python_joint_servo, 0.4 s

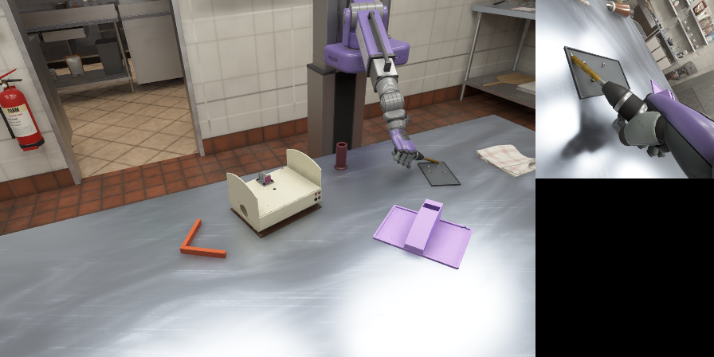R joints 21 69 82 11 -32 -40, 647 -211 17, 0 -24 -97, 99 11 -3, 0, tips 36 65 102, 19 31 76, 6 29 74, -8 26 69, -19 29 65. Torso joints 682. Base. Camera 1546 -1001 711, -80 26 -53, 35 93 -6
arm.servo_j([0.372, 1.203, 0.082, 0.195, -0.567, -0.700])
arm.gripper.move(0.000)
arm.move_thumb(0.036, 0.065, 0.102)
arm.move_index(0.019, 0.031, 0.076)
arm.move_middle(0.006, 0.029, 0.074)
arm.move_ring(-0.008, 0.026, 0.069)
arm.move_little(-0.019, 0.029, 0.065)
torso.move(0.682)
base.move(0.000, 0.000, 0.000)

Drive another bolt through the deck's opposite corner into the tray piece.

arm.servo_j([0.364, 1.205, 0.081, 0.188, -0.571, -0.686])
arm.move_thumb(0.034, 0.071, 0.098)
arm.move_index(0.020, 0.029, 0.052)
arm.move_middle(0.006, 0.030, 0.071)
arm.move_ring(-0.008, 0.029, 0.052)
arm.move_little(-0.015, 0.031, 0.062)
